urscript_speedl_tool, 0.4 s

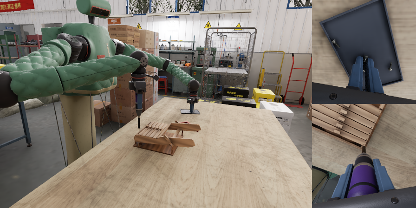R -77 264 841, 0 100 1, 28 0 -96, 34. L 298 473 1379, 0 100 0, 56 0 83, 6. Camera 1248, 1 29 96, 100 -3 0

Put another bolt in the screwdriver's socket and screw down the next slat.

speedl(in_tool([-0.001, 0.001, 0.000, 0.00, 0.00, 0.00]), a=5) # right
rq_move(200) # right
speedl(in_tool([0.000, 0.000, -0.005, 0.00, 0.00, 0.00]), a=5) # left
rq_move(254) # left
